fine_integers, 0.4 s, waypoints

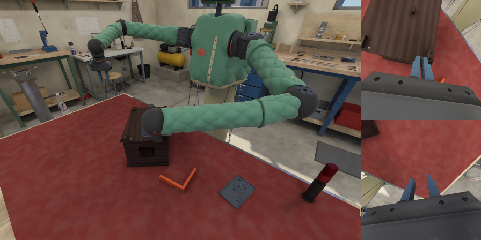R 675 -436 1042, 0 1 -100, 71 -71 -1, 30. L 769 167 965, -44 -44 -79, -70 71 0, 6. Base. Camera 1141 603 1434, -63 -53 -56, -65 76 1
67546,-43564,104170,-28978,-11956,16,3009,76916,16661,96550,9541,-23154,3298,616,0,0,0

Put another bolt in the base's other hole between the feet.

67558,-43553,104168,-28959,-11949,44,3009,76941,16575,95806,9551,-23162,3302,19,3,-2,0
